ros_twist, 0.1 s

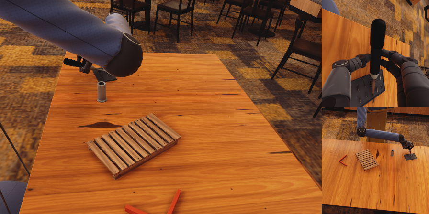R 580 245 69, -28 57 -77, 27 82 51, 22, tips 0 -22 175, 15 23 177, -15 22 177. Base. Camera 274 -962 708, 46 67 -58, 86 -50 10

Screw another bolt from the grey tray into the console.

twist: {linear: {x: 0.008, y: -0.001, z: -0.005}, angular: {x: 0.00, y: 0.00, z: 0.00}}
gripper: {position: 0.008}
thumb: {thumb_x: 0.000, thumb_y: 0.000, thumb_z: 0.000}
index: {index_x: 0.000, index_y: 0.000, index_z: 0.000}
middle: {middle_x: 0.000, middle_y: 0.000, middle_z: 0.000}
cmd_vel: {linear: {x: 0.000, y: 0.000}, angular: {z: 0.00}}
